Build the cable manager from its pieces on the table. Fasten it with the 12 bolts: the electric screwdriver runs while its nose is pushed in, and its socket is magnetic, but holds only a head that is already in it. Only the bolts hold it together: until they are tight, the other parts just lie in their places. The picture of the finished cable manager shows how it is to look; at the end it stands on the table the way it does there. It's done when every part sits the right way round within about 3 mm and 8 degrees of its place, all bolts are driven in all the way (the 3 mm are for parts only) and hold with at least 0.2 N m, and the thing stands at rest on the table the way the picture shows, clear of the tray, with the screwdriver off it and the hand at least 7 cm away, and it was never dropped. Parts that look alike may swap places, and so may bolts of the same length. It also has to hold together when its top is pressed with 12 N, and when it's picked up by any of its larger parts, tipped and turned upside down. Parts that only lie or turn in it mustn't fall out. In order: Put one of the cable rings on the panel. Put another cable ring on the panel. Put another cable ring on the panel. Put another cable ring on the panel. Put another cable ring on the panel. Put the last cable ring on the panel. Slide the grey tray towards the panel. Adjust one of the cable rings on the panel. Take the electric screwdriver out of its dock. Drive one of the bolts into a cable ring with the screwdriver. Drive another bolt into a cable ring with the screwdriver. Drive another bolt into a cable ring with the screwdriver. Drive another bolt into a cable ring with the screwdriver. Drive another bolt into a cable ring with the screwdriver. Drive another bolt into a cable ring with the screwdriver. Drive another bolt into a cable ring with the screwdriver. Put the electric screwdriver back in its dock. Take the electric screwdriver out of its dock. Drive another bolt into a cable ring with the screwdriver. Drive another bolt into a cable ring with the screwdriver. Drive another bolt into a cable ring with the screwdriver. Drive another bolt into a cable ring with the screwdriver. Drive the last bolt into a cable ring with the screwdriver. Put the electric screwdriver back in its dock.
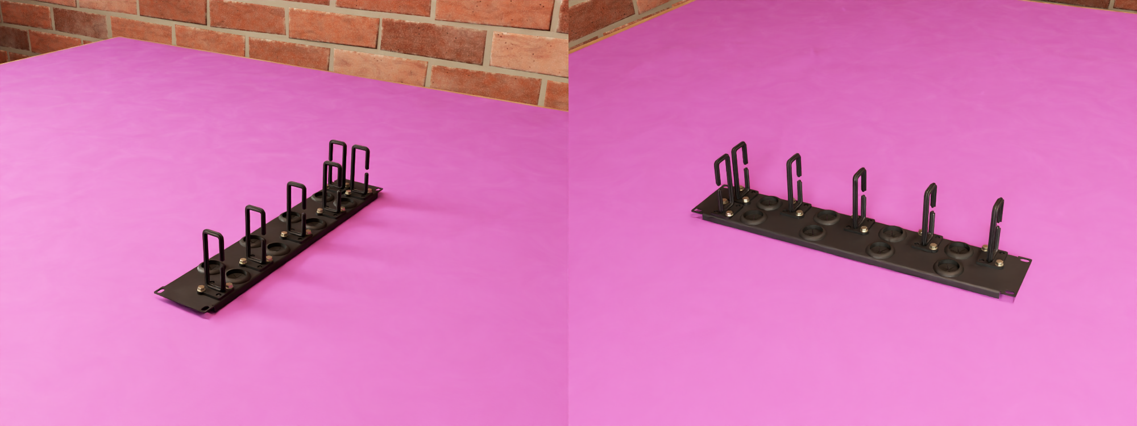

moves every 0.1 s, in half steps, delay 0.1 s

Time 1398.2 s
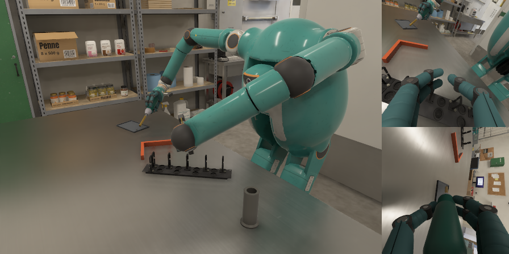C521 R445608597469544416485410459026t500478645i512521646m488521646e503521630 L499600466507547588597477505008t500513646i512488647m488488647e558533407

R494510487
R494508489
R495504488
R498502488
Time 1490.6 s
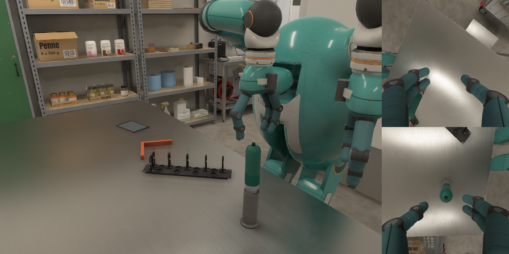C521 R535559395499600500585501552065t500458646i512540647m488541647e518499469 L563555345500600500451501413060t500539646i512462647m488463647e636496359

hold
hold
hold
hold
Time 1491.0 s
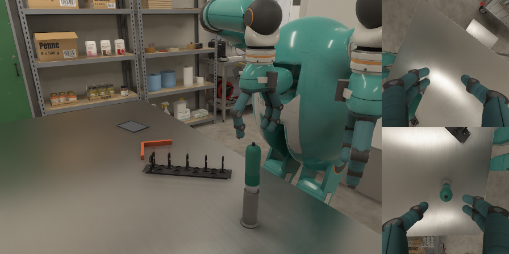C521 R535559395499600500585501552065t500458646i512540647m488541647e518499468 L563555345500600500451501413060t500539646i512462647m488463647e636496359

hold
hold
hold
hold
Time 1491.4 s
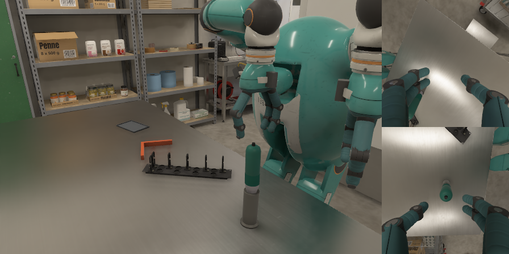C521 R535559395499600500585501552065t500458646i512540647m488541647e518499468 L563555345500600500451501413060t500539646i512462647m488463647e636496359

done
